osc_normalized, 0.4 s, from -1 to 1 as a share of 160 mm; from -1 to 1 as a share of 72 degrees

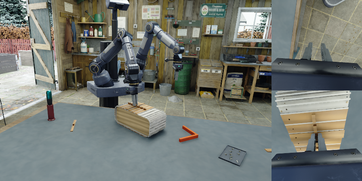R 540 -130 143, 13 3 -99, -24 97 0, 7. L 452 300 253, 0 0 -100, -85 53 0, 24. Base. Camera 1523 -759 567, -81 52 -28, 53 85 3

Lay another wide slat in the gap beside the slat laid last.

[0.013, 0.002, -0.016, -0.023, 0.092, 0.003, 1.00, 0.000, 0.000, 0.000, 0.000, 0.000, 0.000, 0.57, 0.000, 0.000, 0.000]
